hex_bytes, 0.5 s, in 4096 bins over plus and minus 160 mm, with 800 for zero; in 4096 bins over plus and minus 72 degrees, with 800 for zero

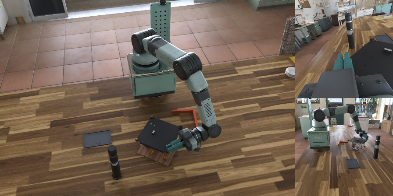R 70 1078 765, -91 16 -38, -39 0 92, 6. Camera 1213, -2 70 71, 100 3 0

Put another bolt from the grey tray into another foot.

7EE7FB813800800800FFB
